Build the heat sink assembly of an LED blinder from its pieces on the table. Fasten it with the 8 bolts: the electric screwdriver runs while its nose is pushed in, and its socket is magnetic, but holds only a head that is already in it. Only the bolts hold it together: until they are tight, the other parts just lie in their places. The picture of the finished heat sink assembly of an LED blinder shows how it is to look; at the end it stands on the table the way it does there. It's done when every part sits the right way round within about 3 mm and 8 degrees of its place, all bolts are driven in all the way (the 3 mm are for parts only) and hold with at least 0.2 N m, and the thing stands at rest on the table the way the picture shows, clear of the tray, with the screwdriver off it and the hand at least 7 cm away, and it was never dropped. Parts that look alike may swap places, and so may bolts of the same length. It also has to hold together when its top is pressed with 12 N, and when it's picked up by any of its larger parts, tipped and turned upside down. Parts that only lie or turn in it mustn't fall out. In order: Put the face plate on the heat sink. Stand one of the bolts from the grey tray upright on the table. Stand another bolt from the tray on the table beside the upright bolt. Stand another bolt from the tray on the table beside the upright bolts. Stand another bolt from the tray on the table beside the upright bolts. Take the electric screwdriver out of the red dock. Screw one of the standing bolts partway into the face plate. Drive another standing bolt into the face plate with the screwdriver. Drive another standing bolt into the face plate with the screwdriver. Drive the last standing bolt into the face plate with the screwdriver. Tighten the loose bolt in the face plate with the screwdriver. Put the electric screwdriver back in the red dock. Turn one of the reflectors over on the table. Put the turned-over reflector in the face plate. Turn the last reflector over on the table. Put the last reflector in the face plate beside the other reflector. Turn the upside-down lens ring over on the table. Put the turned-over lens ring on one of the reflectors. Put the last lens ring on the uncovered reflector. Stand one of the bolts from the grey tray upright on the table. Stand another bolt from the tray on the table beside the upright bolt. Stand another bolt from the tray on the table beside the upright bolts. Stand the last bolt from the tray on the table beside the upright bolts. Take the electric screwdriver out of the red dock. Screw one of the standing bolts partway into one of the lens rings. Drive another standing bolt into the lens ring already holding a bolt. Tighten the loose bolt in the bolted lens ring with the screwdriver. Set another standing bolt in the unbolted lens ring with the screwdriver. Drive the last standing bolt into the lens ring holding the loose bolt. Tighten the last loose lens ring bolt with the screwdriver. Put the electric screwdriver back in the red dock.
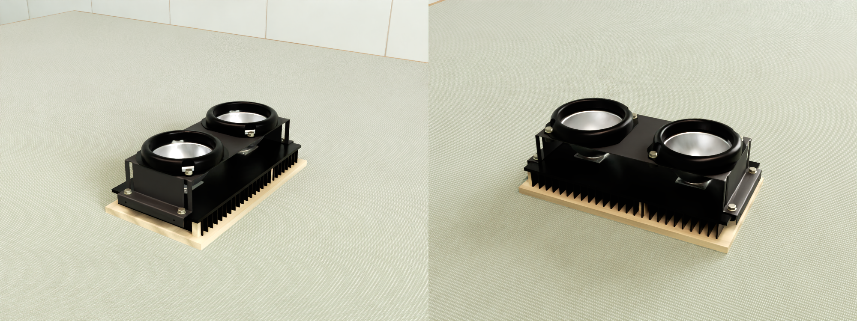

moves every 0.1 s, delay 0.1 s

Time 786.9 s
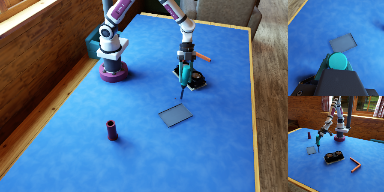C545 R555675442501586449400499497033

hold
hold
hold
hold
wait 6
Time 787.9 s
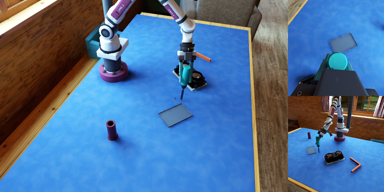C545 R555675442501586449400499497033

hold
hold
hold
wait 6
R500497501
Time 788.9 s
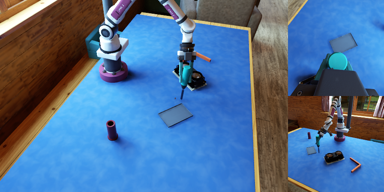C545 R555675442501586449400499497033

R499492501
R500485501500499500500
R501478501500498500500
R504475505500496500500
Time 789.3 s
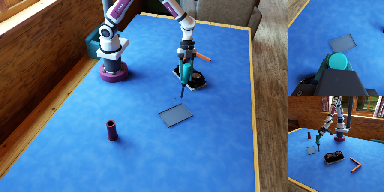C545 R555669443501586449400499496033

R507477511500492500500
R510480520500486500500
R513480528500481500500
R516481534500477500500
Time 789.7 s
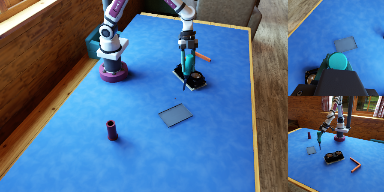C545 R559660450511586450403499477033

R519482538500474500500
R520485541501472500500
R520488542501472500500
R519490543501472500500
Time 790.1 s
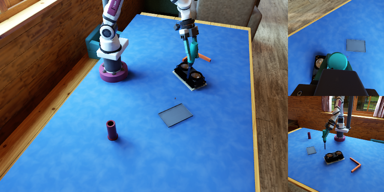C545 R567654467528586458418499442033

R519491544500471500500
R519493544500471500500
R518496544501472500500
R516500540501475500500
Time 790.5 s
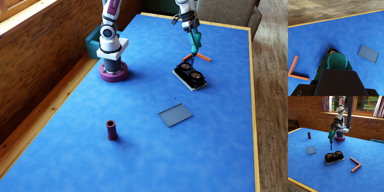C545 R575651485542586472448498415033

R514504534501478499500
R511508526501483499500
R507512519501488500500
R502515512500493500500
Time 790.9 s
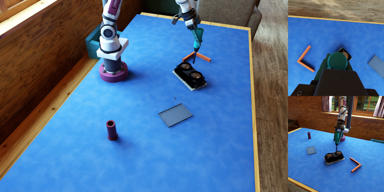C545 R579655497548586484470499405033

R499516506500497500500
R498513502
R498508500
R499504499
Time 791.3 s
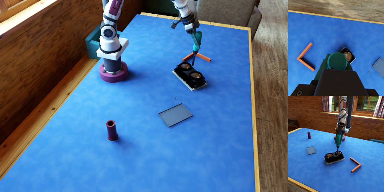C545 R579660498549586486473499404033

hold
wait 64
R499500500
R499502500
R500503500
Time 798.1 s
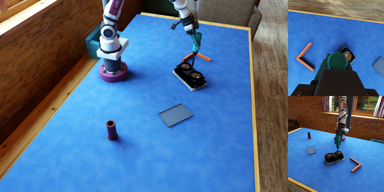C545 R579661498549586486473499404033

R500503500
hold
R499501500
R500501500
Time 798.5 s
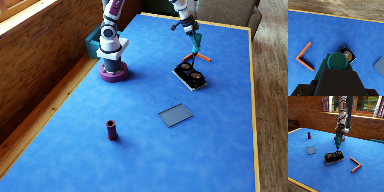C545 R579662498549586486473499404033

R500501500
R500499500
hold
hold
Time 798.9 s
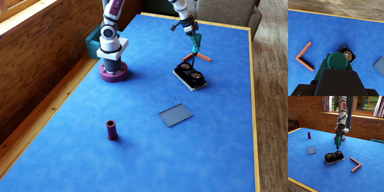C545 R579662498548586486473499404033

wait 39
R500500500
R500501500
R500502499
R500503499
hold
R500503500
hold
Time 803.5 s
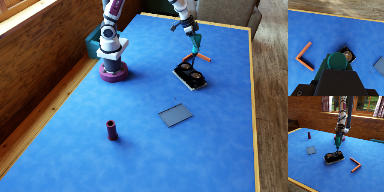C545 R579663498548586486473500404033

hold
hold
hold
hold
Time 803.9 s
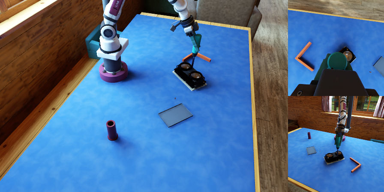C545 R578663498548586486473499404033

hold
hold
hold
R500502499
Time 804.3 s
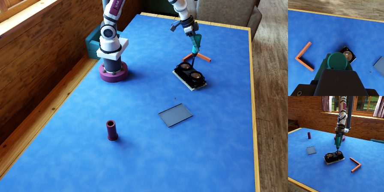C545 R578663498548586486473499404033

hold
R500501499
R500500500
R500500500
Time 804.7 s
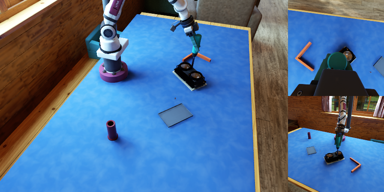C545 R578663498548586486473500404033

R500500500
hold
hold
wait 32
R501501500500500501500
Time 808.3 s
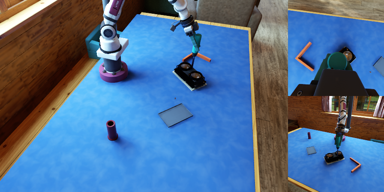C545 R578663498548586486473499404033

R502501500501500502500
R503501499501500503500
R504501499501500504500
R505501498501500505500
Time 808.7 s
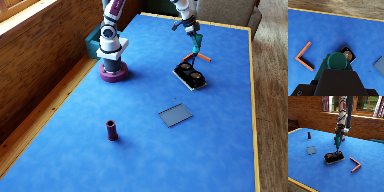C545 R580663498545588487473499404033

R507502498502500506500
R508502497502500507500
R508502498502500507500
R507502498502500507500
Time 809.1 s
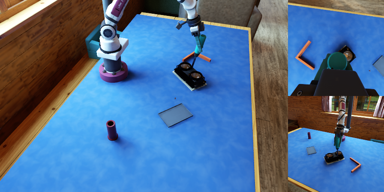C545 R583663497536593489473499404033

R508502498502500507500
R508503497502500506500
R509502497502500506500
R509502498502500505500
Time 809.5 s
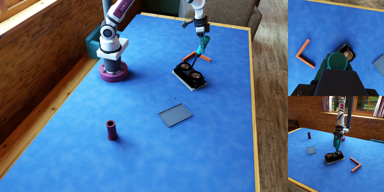C545 R586664496524597493473499404033

R509502498501500505500
R509502497501500504500
R509502497501500503500
R507501497501500502500
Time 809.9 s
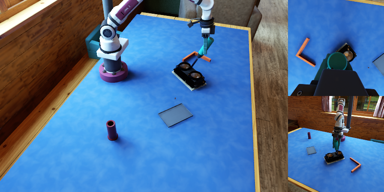C545 R589666495515599495473500404033

R506500498500500502500
R505500499500500501500
R503500499
R502499499500499500500
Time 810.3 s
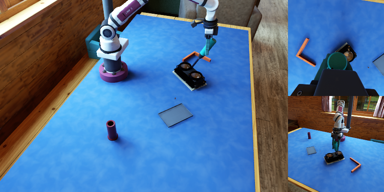C545 R590666495512599496473500404033

hold
hold
hold
hold
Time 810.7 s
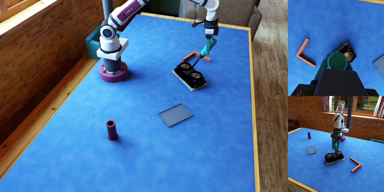C545 R590666494512599497474500404033

R500498500
R500497500
R501496500
R501496500
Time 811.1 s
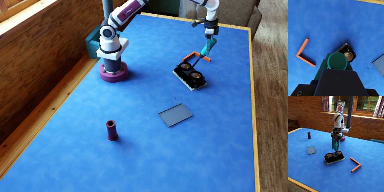C545 R591665494512599496474500404033

R502497500
R504497499
R505498499
R505499499
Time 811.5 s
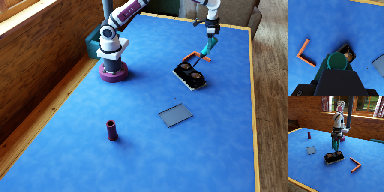C545 R592665494512599496474500404033

hold
hold
hold
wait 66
R500497500
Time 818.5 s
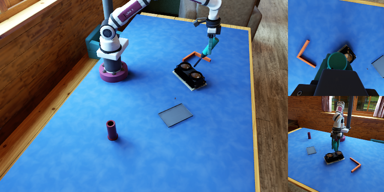C545 R593665494512599496474500404033

R502492499
R502488498500501500500
R500489494499504500500
R495490490498507499500
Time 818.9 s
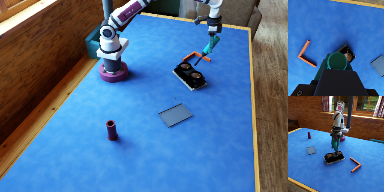C545 R593661493512599496471499404033

R488491485497511498500
R481492480496516497500
R476493474494521497500
R473495470493524497500
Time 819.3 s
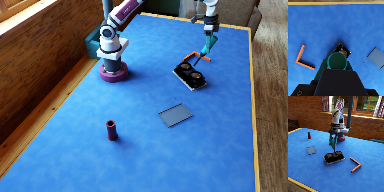C545 R587658485515598487451496413033

R471497467493526497500
R469500467493527497500
R468501466493527496500
R467502466493527496500
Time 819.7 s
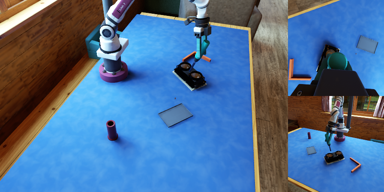C545 R574658471513595472422492438033

R467504467493528497500
R468506468493528497500
R467508467493527496500
R467510467493527496500
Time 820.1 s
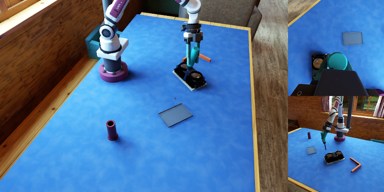C545 R561661457505591459404494473033

R469512470493526497500
R471513473494523497500
R476512478495519498500
R483511484496514498500
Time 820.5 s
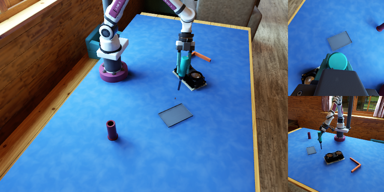C545 R549666445495587452400498506033

R490511490497509499500
R494510495499505500500
R498508498
R500505500
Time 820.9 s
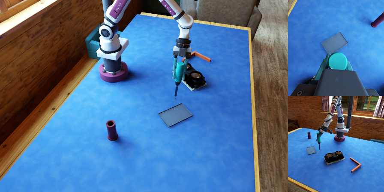C545 R546671442491586450401499515033

hold
hold
hold
R500500500
hold
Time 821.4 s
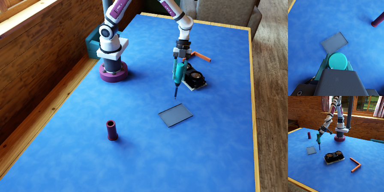C545 R547671442491586450401499515033

hold
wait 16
R501501500
R501503500
R500505501
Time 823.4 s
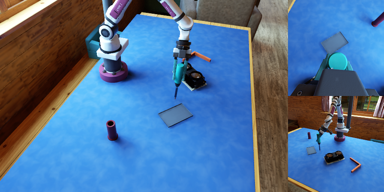C545 R547672442491586450401499515033

R500505501
R500503501
hold
hold
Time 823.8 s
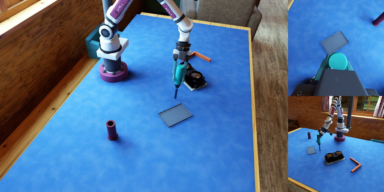C545 R547674443491586450401499515033

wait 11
R500499500499501500500
hold
R501499501500501500500
hold
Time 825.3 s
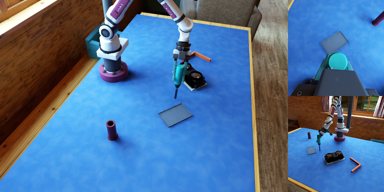C545 R547674443491586450401499516033

hold
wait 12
R499500500500499500500
hold
hold
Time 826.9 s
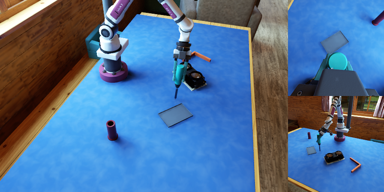C545 R547674443491586450401499515033

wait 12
R501500500
hold
R500500500
hold
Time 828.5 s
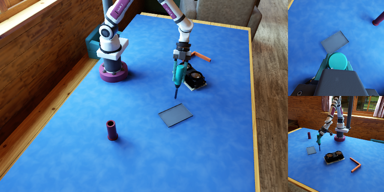C545 R547674443491586450401499515033

hold
hold
R500500501
hold
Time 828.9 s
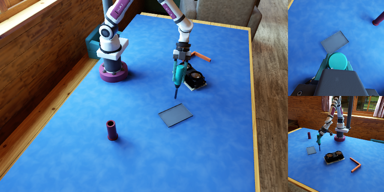C545 R547674443491586450401499515033

R501500501
hold
hold
hold
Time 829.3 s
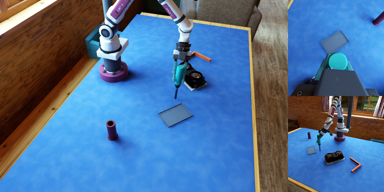C545 R547675443491586450401499515033

hold
hold
hold
hold
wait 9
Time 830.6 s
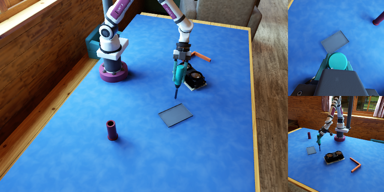C545 R547675443491586450401499515033

R500495500
R499490500
R500484502
R503481506500501500500
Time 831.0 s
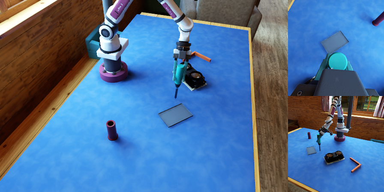C545 R547672443491586450401499515033

R507480515500503500500
R509481524500504500500
R512481535500506500500
R514481544500507499500
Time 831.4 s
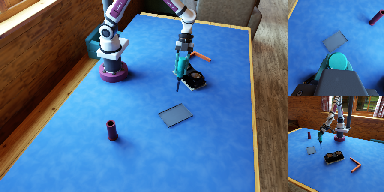C545 R550664450489586450402499519033

R513483549500508499500
R511485551500509500500
R508488553500509500500
R505491555500509500500
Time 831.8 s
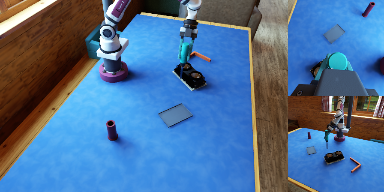C545 R555657471483586452405499531033

R501495554500508500500
R499498550501508500500
R498502542501507500500
R497505532501506500500
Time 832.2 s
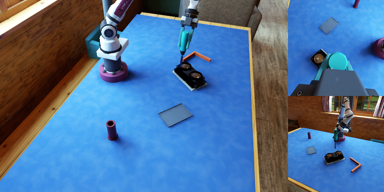C545 R555655492478586454409500542033

R498508521500504500500
R499510512
R501510505500501500500
R501508502
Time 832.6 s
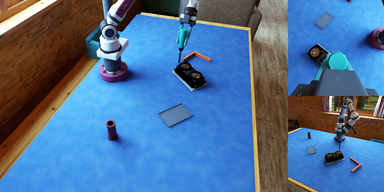C545 R555659500476586454411500546033

R502504500
hold
R500499500
hold
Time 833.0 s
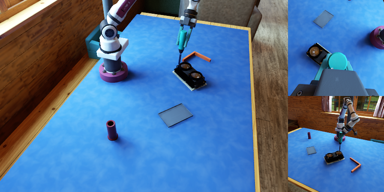C545 R555660500476586455411500546033

hold
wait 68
R500501501
R500502501
R500503500
